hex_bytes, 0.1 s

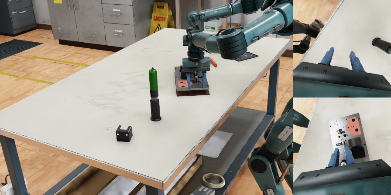R 202 647 1820, 0 88 -48, -100 1 2, 19. L 168 644 1473, 1 100 0, -100 1 5, 50. Base. Camera 776, -3 42 91, 100 7 0

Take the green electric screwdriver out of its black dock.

7D67AB7D4800800800CC080882F7D37F48088477F5800800800
